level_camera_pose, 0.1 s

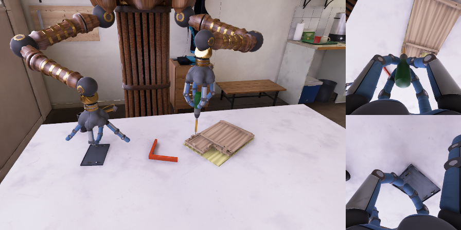R -352 599 816, 0 100 0, -2 0 -100, 4, tips 0 -12 163, 144 0 160, 0 12 163, -143 0 160. L 124 419 887, -3 100 -2, 97 3 22, 29, tips 0 25 178, 25 0 178, 1 -24 178, -24 0 178. Base. Camera 629, 1 48 88, 100 -1 0
R412650454500600500498500400004t500500500i500500500m500500500r500500500 L531605472497600498597503522029t500500500i500500500m500500500r500500500 B500500500

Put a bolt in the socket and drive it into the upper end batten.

R412650454500600500498500400005i503500497m500499500r497500497 L531605472497600498597503522014t504471481i459501472m501539472r531501481
